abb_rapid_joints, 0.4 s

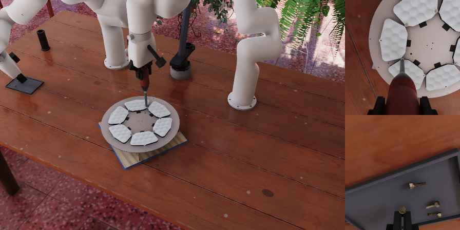R joints 7 40 -51 111 25 65 142, 404 -629 43, -32 12 -94, -33 -94 -1, 2. L joints 141 41 -109 120 39 80 92, 342 5 251, 0 0 -100, 96 -27 0, 36. Camera 1195 552 1015, -64 -32 -70, -44 90 0
T_ROB_R: MoveAbsJ [7.0,39.6,-51.0,110.8,25.0,64.9,142.2], vmax, fine, tool0;
T_ROB_R: g_MoveTo 2.0;
T_ROB_L: MoveAbsJ [140.6,41.3,-109.4,119.5,39.4,79.9,91.6], vmax, fine, tool0;
T_ROB_L: g_MoveTo 36.5;

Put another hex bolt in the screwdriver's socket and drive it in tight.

T_ROB_R: MoveAbsJ [9.3,29.8,-46.9,112.8,20.7,74.4,126.3], vmax, fine, tool0;
T_ROB_R: g_MoveTo 0.2;
T_ROB_L: MoveAbsJ [140.9,41.7,-109.0,120.6,40.1,78.8,91.4], vmax, fine, tool0;
T_ROB_L: g_MoveTo 0.0;
